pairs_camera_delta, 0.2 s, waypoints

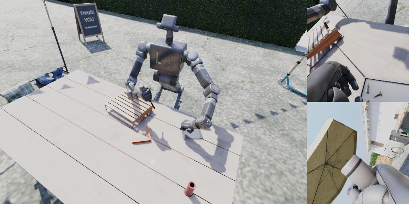R -1 -88 1065, 88 -39 -26, 1 56 -83, 0, tips 36 64 103, 20 35 72, 5 33 72, -9 29 68, -21 28 67. L 241 213 1174, -6 75 66, 70 51 -51, 5, tips 17 -33 106, 18 -61 108, 6 -43 74, -10 -41 66, -21 -39 59. Base. Camera 948, 5 -76 -65

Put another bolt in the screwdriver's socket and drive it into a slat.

R: position x=+0 y=-1 z=+0 rotation rx=+0.0 ry=-0.2 rz=+0.2 thumb thumb_x=-2 thumb_y=+2 thumb_z=-1 index index_x=+2 index_y=+10 index_z=-17 middle middle_x=+0 middle_y=+9 middle_z=-15 ring ring_x=-2 ring_y=+14 ring_z=-17 little little_x=-1 little_y=+11 little_z=-20 | L: position x=+10 y=+11 z=+17 rotation rx=+0.7 ry=+2.6 rz=+3.3 grip=-1 thumb thumb_x=+0 thumb_y=+0 thumb_z=+0 index index_x=+0 index_y=+1 index_z=+0 middle middle_x=+0 middle_y=+0 middle_z=+0 ring ring_x=+0 ring_y=+0 ring_z=+0 little little_x=+0 little_y=+0 little_z=+0 | base forward=+0 left=+0 turn_left=+0.0
